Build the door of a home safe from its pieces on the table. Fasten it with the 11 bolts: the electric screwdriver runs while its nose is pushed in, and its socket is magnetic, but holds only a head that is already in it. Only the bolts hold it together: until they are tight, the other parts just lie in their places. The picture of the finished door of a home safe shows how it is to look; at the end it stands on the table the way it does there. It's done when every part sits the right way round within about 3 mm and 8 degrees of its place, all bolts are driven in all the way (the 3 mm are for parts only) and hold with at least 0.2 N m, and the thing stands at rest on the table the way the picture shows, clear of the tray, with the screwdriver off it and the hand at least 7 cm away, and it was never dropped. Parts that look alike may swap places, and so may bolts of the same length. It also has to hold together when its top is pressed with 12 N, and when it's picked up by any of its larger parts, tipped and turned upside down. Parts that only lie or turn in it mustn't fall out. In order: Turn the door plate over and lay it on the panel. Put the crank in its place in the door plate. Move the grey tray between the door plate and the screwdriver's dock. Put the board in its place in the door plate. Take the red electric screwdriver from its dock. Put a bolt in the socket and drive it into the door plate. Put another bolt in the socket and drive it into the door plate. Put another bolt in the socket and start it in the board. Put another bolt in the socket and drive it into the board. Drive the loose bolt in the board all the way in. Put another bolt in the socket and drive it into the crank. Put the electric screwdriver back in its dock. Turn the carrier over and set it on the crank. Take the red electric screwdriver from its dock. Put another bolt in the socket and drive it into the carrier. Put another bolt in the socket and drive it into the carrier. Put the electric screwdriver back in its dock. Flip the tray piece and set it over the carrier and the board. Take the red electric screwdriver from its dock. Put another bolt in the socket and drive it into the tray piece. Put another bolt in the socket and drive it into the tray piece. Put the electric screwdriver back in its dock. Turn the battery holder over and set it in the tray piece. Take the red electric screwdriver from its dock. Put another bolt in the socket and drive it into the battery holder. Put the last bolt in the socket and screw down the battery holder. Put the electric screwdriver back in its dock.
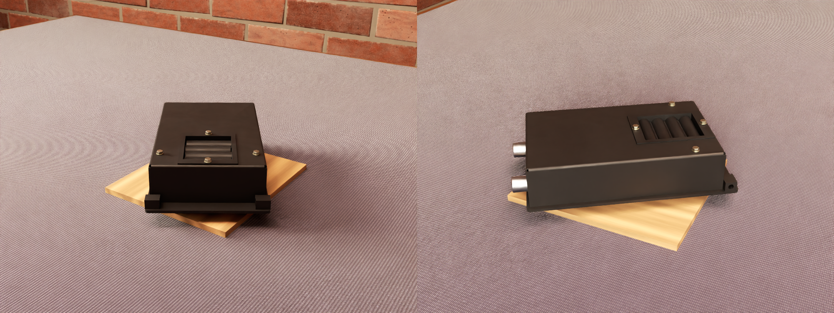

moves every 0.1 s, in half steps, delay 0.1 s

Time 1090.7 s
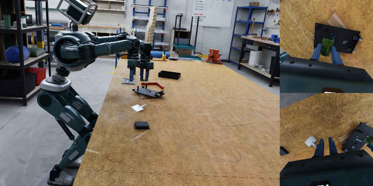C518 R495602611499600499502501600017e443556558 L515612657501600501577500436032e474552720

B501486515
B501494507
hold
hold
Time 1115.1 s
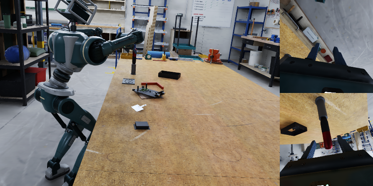C518 R489587789545562564418500557071e498545686 L414602800500600499428501569046e340556798

hold
hold
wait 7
R502502501
R502504504
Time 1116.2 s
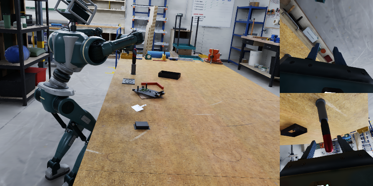C518 R489589789545562564418500557071e498545686 L414602800500600499428501569046e340556798

R503508507
R507516512
R512524515501500498482
R516528520
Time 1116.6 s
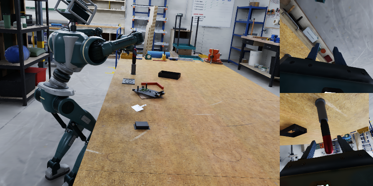C518 R490591790545562564418500557071e497546687 L414602800500600499428501569046e340556798

R515530524
R515530524
R516524523
R516520520
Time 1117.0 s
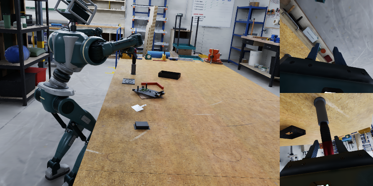C518 R493598796545562565418501557053e496552691 L414602800500600499428501569046e340556798

R512514515
R509510511
R504506508
R502504504
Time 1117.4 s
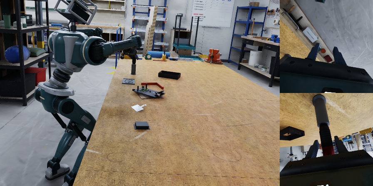C518 R496600799545562565418501557053e495554693 L414602800500600499428501569046e340556798

hold
hold
hold
R500500500500500500460
R500500500500500500460
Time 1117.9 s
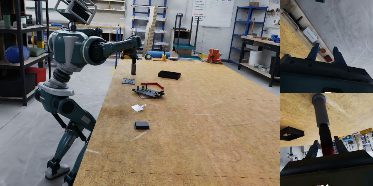C518 R496601799545561565418501557048e495554693 L414602800500600499428501569046e340556798

R500500500500500500460
R500500500500500500461
hold
hold
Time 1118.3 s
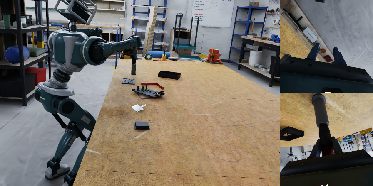C518 R496601799545561565418500557034e495554693 L414602800500600499428501569046e340556798

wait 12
R501496498 L503504495
R501488498 L509512487
R502472501 L516524472
R501450503 L523536458
